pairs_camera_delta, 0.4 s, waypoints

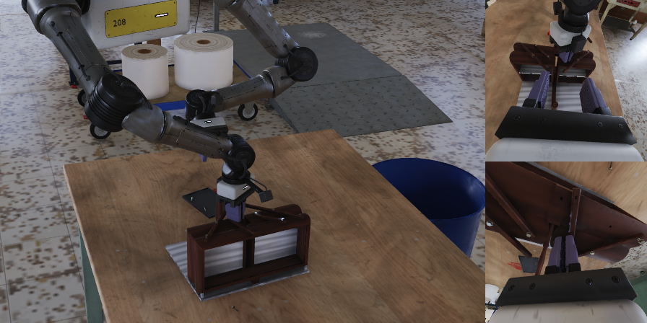R -18 132 1890, -2 89 46, -54 38 -75, 5. L -70 -24 1985, 31 73 -61, -94 14 -31, 54. Base. Camera 1174, 2 -89 -46

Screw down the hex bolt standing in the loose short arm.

R: position x=+0 y=+1 z=+2 rotation rx=-1.1 ry=+49.2 rz=+26.0 grip=-5 | L: position x=+0 y=+0 z=+0 | base forward=+0 left=+0 turn_left=+0.0
